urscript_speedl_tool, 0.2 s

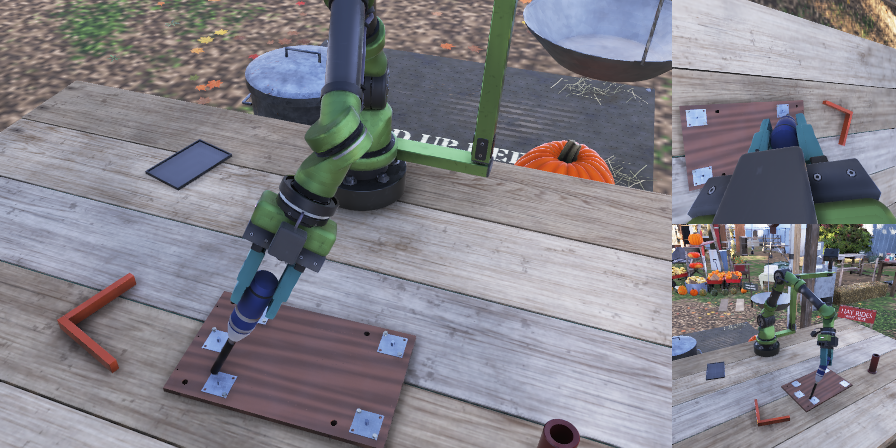R -101 561 543, -46 85 -27, -89 -42 17, 34. Camera 1502, -1 64 77, 100 1 0

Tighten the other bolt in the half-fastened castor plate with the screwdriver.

speedl(in_tool([0.006, 0.014, -0.037, 0.02, 0.02, 0.00]), a=5)
rq_move(254)
